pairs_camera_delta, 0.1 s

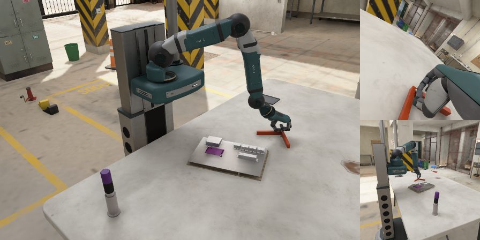R 505 60 1511, 19 81 56, 97 -8 -23, 0, tips 18 39 106, 19 52 107, 7 44 69. Base. Camera 815, -4 -88 -48

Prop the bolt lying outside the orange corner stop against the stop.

position x=-1 y=+3 z=+1 rotation rx=+0.1 ry=-0.1 rz=-0.1 thumb thumb_x=+0 thumb_y=+1 thumb_z=-1 index index_x=+0 index_y=-1 index_z=-1 middle middle_x=+0 middle_y=+0 middle_z=+1 | base forward=+0 left=+0 turn_left=+0.0
